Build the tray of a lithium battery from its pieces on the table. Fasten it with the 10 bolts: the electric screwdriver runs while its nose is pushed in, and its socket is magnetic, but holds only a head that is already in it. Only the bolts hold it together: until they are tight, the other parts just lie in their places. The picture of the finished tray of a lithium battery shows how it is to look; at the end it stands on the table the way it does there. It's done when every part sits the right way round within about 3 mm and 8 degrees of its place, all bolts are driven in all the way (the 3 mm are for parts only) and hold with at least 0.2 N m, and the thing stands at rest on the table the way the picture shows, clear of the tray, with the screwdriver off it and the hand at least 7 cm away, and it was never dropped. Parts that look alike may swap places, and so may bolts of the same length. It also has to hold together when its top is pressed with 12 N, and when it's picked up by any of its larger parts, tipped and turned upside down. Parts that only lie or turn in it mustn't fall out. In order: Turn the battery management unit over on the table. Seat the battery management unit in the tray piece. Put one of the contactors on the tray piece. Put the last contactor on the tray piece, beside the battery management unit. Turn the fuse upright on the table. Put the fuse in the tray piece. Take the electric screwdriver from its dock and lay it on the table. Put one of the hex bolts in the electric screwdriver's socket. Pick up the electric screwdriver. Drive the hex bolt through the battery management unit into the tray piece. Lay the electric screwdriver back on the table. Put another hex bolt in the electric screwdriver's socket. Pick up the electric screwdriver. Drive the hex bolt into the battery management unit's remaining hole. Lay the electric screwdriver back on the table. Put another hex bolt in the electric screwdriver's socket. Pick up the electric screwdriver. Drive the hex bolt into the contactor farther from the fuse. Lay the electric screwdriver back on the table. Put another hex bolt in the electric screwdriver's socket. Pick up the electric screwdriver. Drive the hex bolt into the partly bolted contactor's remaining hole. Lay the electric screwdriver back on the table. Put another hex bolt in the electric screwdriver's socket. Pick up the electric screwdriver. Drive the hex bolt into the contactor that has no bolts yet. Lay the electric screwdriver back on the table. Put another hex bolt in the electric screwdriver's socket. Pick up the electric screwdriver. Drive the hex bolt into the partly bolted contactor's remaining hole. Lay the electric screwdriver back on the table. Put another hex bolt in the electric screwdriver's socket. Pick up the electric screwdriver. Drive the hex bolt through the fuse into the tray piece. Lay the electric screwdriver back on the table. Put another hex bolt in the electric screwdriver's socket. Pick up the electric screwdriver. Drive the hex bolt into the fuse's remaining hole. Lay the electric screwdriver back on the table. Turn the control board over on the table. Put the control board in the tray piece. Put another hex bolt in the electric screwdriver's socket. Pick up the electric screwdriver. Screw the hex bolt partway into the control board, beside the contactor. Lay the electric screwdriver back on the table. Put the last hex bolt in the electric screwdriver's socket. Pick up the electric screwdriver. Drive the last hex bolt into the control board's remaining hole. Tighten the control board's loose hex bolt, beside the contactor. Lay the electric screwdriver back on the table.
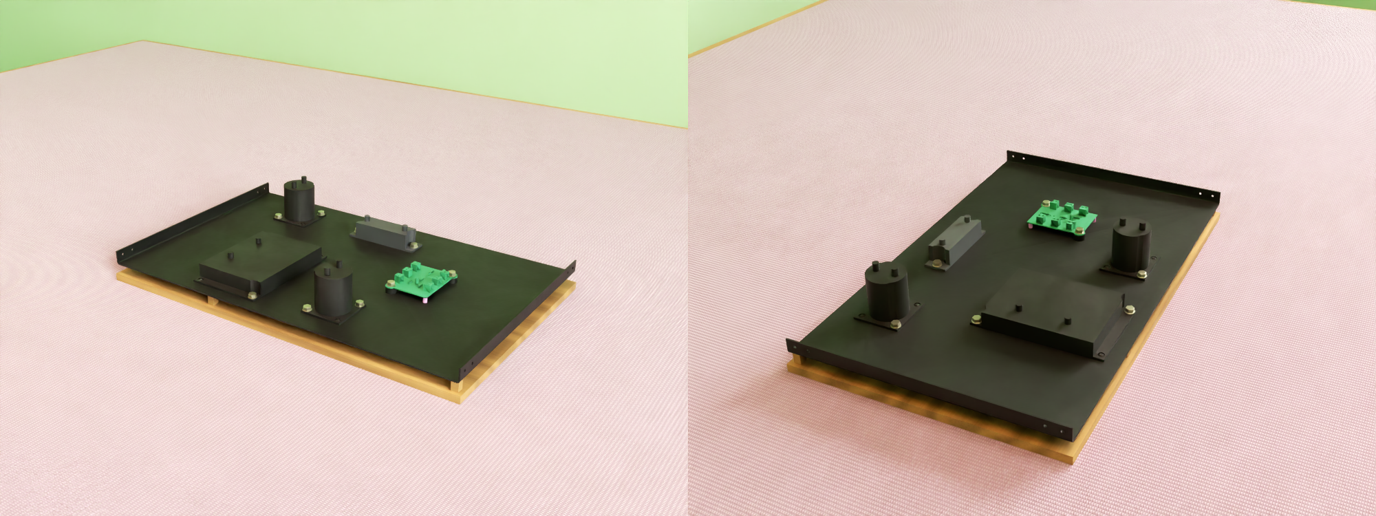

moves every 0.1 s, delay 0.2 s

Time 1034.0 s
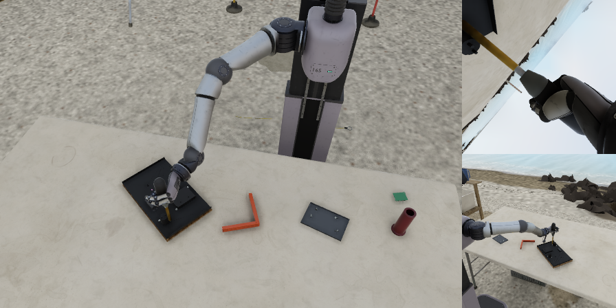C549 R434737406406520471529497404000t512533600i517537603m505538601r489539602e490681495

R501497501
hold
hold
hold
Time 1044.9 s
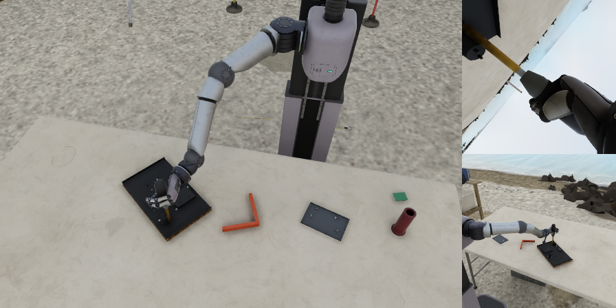C549 R434740406406520471529496404000t512533600i517537603m505538601r489539602e492684493

R501505500
hold
R502504500
R502504501
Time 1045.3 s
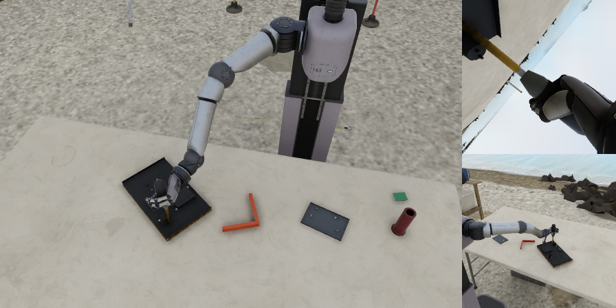C549 R434740406406520471529496404000t512533600i517537603m505538601r489539602e492684493

hold
R501504501
hold
R501505501t506514495
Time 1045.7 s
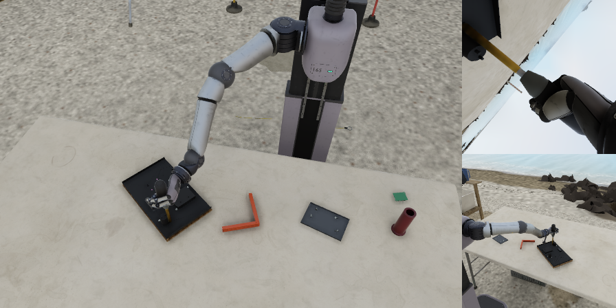C549 R434740406406520471529496404000t512533600i517537603m505538601r489539602e492684493

hold
hold
hold
hold
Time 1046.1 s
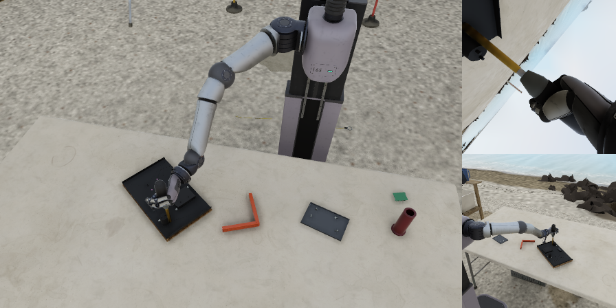C549 R434741406406520471529496404000t512533600i517537603m505538601r489539602e492684493

hold
R502505500
hold
hold
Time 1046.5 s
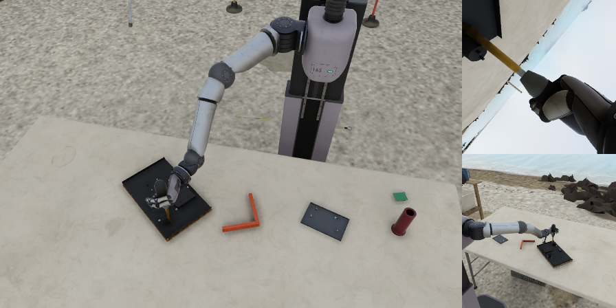C549 R434741406406520471529496404000t512533600i517537603m505538601r489539602e492685493

R501504501
hold
hold
hold
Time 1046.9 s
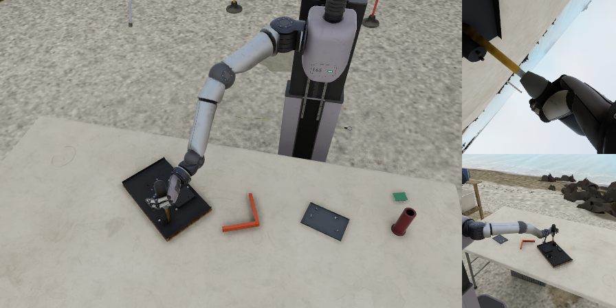C549 R434741406406520471529496404000t512533600i517537603m505538601r489539602e492685493

Re539486456
hold
Rt505522489i498485491
hold
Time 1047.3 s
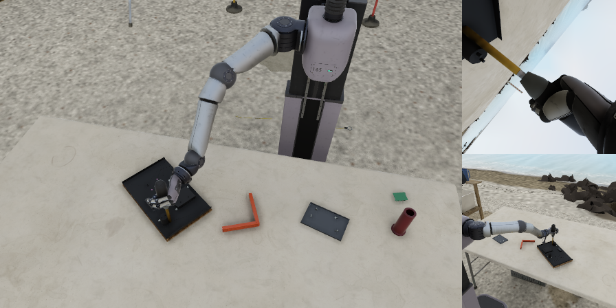C549 R435741407407522471529496404000t512533600i517536603m505538601r489539602e493684492

R494499497
R499497500500501502500t504519491i498482490
R502494503t504518491
R502491502i498481489
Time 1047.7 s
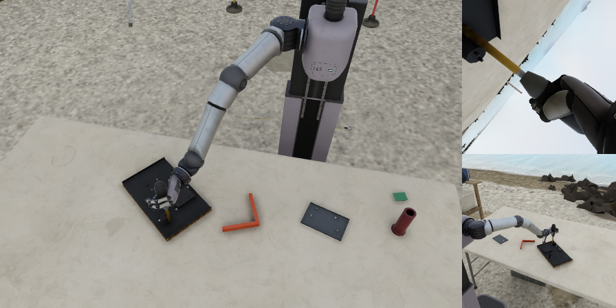C549 R434741406407520471529496404000t512536599i518539604m505539601r489539602e502679482

R501488501i498480488
R501481500t503517492i498479488
R501473501i498480488
R501469502
